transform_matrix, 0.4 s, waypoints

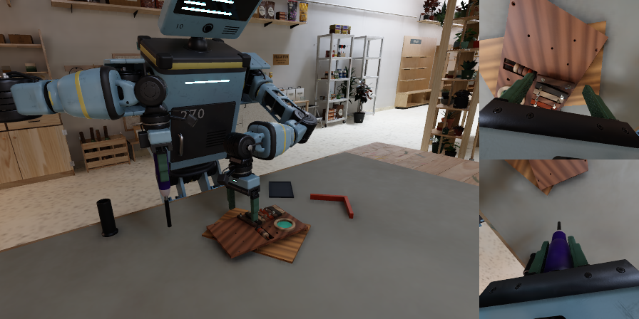R 374 -262 229, 0 0 -100, 98 -18 0, 34. L 406 -42 63, 2 1 -100, -99 -14 -2, 94. Base. Camera 1022 -445 472, -80 51 -31, 55 83 -3
right matrix: 0.181 0.984 -0.002 0.374 0.984 -0.181 0.002 -0.262 0.002 -0.002 -1.000 0.229; gripper: 0.034
left matrix: 0.139 -0.990 0.023 0.406 -0.990 -0.139 0.006 -0.042 -0.003 -0.023 -1.000 0.063; gripper: 0.094
base: 0.000 0.000 0.000

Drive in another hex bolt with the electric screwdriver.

right matrix: 0.181 0.984 -0.002 0.374 0.984 -0.181 0.001 -0.261 0.001 -0.002 -1.000 0.229; gripper: 0.020
left matrix: 0.139 -0.990 0.023 0.405 -0.990 -0.138 0.006 -0.042 -0.003 -0.023 -1.000 0.063
